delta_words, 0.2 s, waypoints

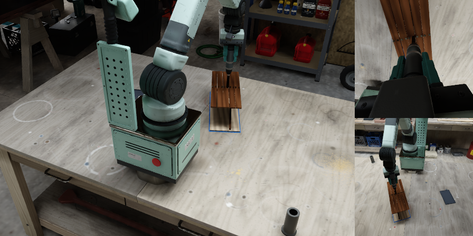R 217 730 1457, -1 100 -1, 100 1 -8, 31. Camera 1003, -1 58 81, 100 1 0

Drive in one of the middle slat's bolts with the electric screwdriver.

R down 4 tipaway 0 close 31
